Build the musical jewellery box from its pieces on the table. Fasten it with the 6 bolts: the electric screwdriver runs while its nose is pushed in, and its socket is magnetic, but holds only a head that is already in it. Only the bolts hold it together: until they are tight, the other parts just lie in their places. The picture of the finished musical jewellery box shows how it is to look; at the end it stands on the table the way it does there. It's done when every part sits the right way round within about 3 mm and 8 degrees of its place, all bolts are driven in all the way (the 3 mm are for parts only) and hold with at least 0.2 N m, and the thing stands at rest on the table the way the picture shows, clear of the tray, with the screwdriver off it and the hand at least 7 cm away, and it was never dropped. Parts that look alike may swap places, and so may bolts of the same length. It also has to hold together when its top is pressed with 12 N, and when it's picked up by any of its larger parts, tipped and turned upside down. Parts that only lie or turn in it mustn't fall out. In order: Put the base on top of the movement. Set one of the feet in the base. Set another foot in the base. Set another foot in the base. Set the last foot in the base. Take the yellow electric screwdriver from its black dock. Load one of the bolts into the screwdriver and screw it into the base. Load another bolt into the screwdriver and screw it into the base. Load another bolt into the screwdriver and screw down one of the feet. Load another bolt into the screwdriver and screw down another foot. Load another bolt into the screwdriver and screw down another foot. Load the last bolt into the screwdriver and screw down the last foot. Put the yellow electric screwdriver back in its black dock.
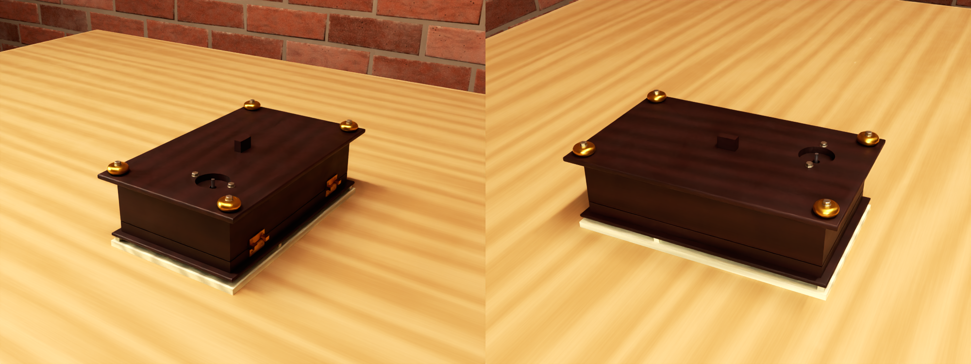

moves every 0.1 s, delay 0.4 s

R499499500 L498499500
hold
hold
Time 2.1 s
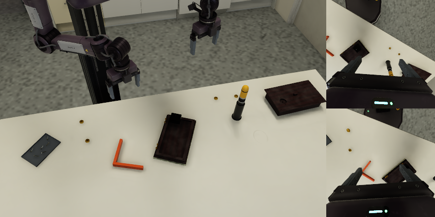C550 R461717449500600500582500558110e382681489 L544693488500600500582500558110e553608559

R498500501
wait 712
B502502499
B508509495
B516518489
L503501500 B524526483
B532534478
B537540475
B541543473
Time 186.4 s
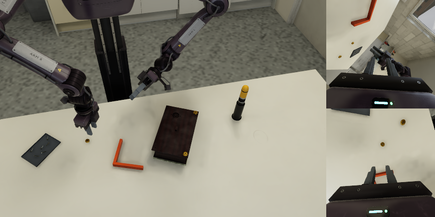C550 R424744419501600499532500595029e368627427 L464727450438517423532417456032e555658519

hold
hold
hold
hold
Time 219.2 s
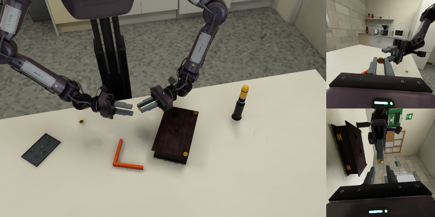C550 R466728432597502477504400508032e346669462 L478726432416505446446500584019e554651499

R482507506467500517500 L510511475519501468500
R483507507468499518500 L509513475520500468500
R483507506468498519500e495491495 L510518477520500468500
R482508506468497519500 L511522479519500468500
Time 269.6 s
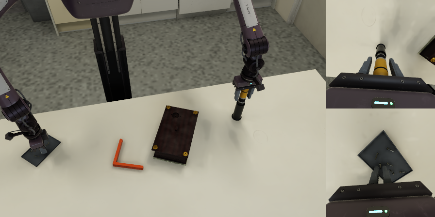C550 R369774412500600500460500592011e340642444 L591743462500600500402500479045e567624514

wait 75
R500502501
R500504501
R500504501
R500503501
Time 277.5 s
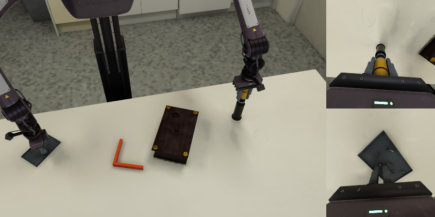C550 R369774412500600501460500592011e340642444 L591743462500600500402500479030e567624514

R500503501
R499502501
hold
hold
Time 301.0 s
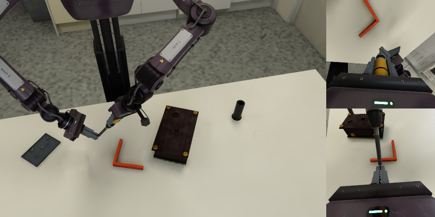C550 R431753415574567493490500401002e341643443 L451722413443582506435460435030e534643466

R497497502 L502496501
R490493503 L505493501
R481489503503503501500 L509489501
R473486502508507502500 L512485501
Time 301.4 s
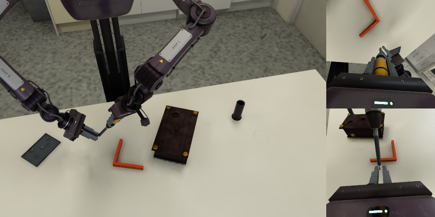C550 R431752415574567492490500401011e341643443 L451723413444583506435461435030e534643466

R469488500515514504500 L519484500500500499500
R470493499521521506500 L527485500500500497500
R473496498524525507500 L532487501499500495500
R475498497524526507500 L536489502499500493500e511483504
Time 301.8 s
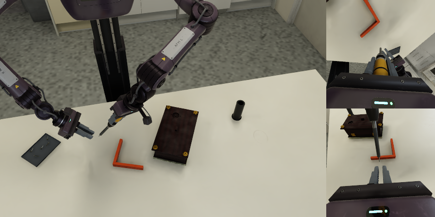C550 R423748416572569492484506401011e334638446 L455719413444583506435460435030e537641467

R475499497523527507500 L536491504499501492500
R475499497522528507500 L535492506499500491500
R474499497521529508500 L535493509499500491500
R475500497520530508500 L535493511499500491500
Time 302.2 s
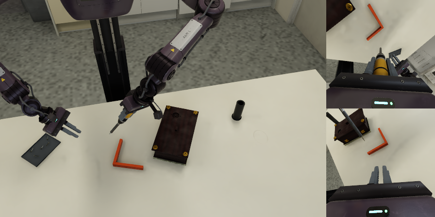C550 R410746414563578494449534421011e328633451 L468713413451587505432465436030e543635470

R475501497518531508500 L535495513499500492500
R475501498517531508500e500497499 L534495514499500492500e512487511
R475501497517531508500 L533495517499500491500e511482511
R474502496515532508500 L531495519499500491500
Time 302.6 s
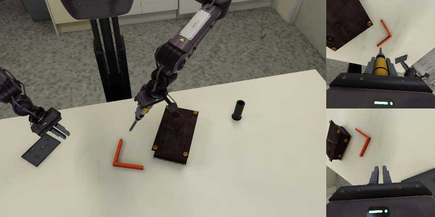C550 R398746412551586495418546465011e325631453 L484710416463593504428474436030e548629475

R474504497514533509500 L530496521499500492500
R473505498513534509500 L529496523500500492500e511486515
R475504496511534509500 L527496525500500492500
R475507497510534509500 L525498526499500491500
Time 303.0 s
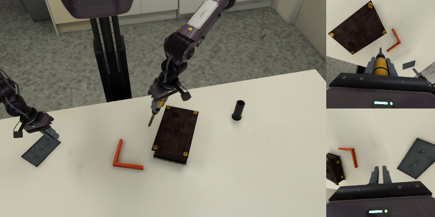C550 R387747410538593496409538520011e325629454 L499709423476597502425483436030e555623481

R476510497509534509500 L523501529499500491500e509494517
R477512497507534509500 L522502529499500492500
R480514497506535509500 L518504527499500494500
R482517498505535509500 L514508525500500496500
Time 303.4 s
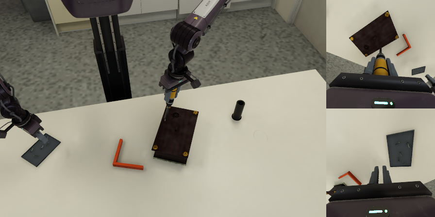C550 R375750409523597498430518569011e325630454 L511708434489599501423492436030e560619490

R485523499504532509500 L510511518500500497500
R488529498502528508500 L505513510
R493529499501519505500 L501513504
R497525501500508502500e514516492 L500512502
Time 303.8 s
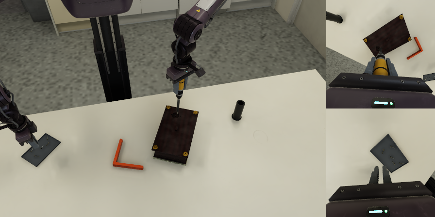C550 R366757407509600499474503597011e329635452 L519710445499600500423499437030e564618499

R499518501499502501500 L500508502e499503495
R500512501e508509496 L500506502
R500506502 L500502501e498501496
R500502501
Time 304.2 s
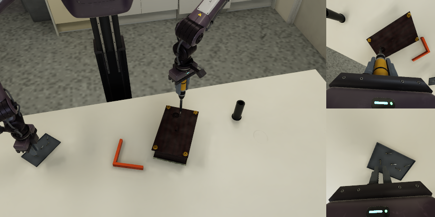C550 R362770406501600501504499600011e336644448 L520717448500600500423500437030e564620500

hold
hold
hold
hold
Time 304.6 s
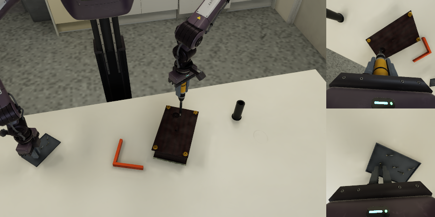C550 R362774406501600500504500600011e337646448 L520719448500600500423500437030e564621500

hold
hold
hold
hold
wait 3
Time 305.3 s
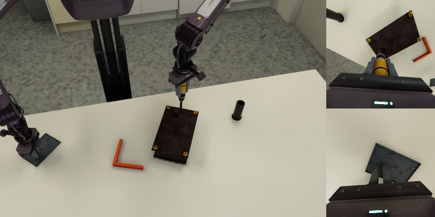C550 R362774406500600500504500600011e337646448 L520719448500600500423500437030e564621500

hold
hold
hold
hold
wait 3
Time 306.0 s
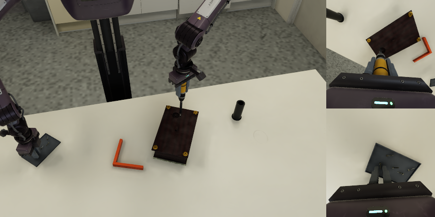C550 R362774406500600500504500600011e337646448 L520719448500600500423500437030e564621500

hold
hold
hold
hold
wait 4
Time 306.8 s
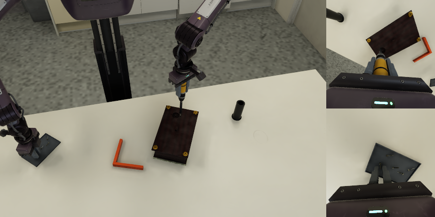C550 R362774406500600500504500600011e337646448 L520719448500600500423500437030e564621500

hold
hold
hold
hold
hold
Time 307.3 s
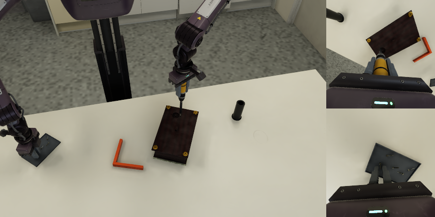C550 R362774406500600500504500600011e337646448 L520719448500600500423500437030e564621500

hold
hold
hold
hold
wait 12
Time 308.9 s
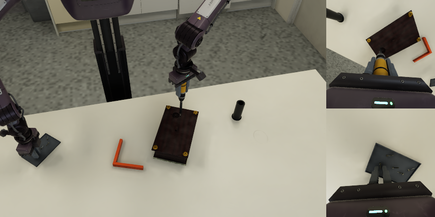C550 R362774406500600500504500600011e337646448 L520719448500600500423500437030e564621500

hold
hold
hold
hold
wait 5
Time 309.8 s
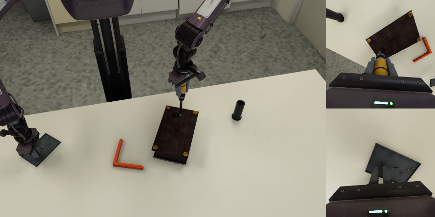C550 R362774406500600500504500600011e337646448 L520719448500600500423500437030e564621500

hold
hold
hold
hold
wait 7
